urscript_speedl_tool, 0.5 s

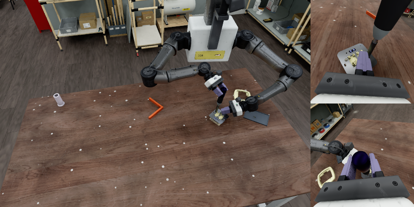R 375 840 821, 59 43 -68, -76 0 -65, 37. L 412 995 800, -94 34 -5, -5 1 100, 0. Base. Camera 1824, -2 75 66, 100 2 0

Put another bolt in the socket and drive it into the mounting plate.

speedl(in_tool([-0.009, -0.002, 0.005, 0.00, 0.00, 0.00]), a=5) # right
rq_move(181) # right
speedl(in_tool([0.000, 0.000, 0.000, 0.00, 0.00, 0.00]), a=5) # left
rq_move(255) # left
set_base([0.000, 0.000, 0.000])
